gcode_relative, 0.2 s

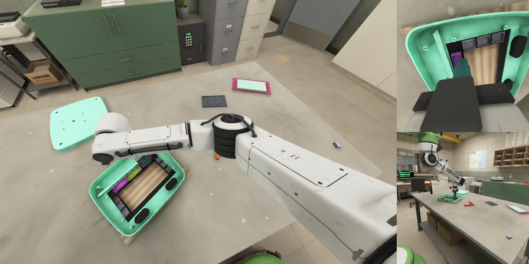R 789 304 803, -11 -12 -99, -86 -48 15, 0. Base. Head -20 56. Camera 509 171 1350, 52 -19 -83, -34 -94 0

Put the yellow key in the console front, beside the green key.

G91 G1 X0.1 Y-0.3 Z-3.2 A-0.2 B0.0 C-0.1 S0.2
